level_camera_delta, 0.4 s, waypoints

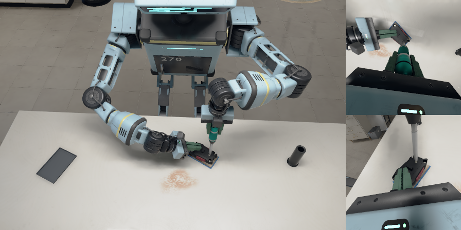R 101 1022 655, 87 46 18, 21 0 -98, 2. L 152 863 626, 0 100 -1, 100 0 -6, 32. Base. Camera 1073, 0 78 63, 100 0 0

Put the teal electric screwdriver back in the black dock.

R499506500500500502504 L500499500500500500468 B500500500
